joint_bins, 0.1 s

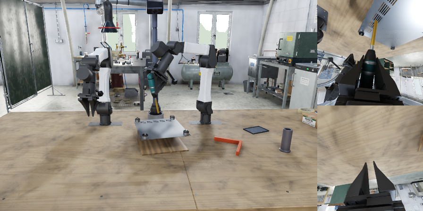R joints -5 -16 114 60 90 0, 306 -323 139, 37 -3 -93, 9 100 0, 18. L joints 59 -2 86 57 91 0, 252 -11 236, 34 -53 -78, 85 53 1, 33. Camera 1451 -45 502, -96 4 -27, 4 100 0

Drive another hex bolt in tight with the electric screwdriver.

128 128 128 128 128 128 61 132 132 128 112 127 128 78
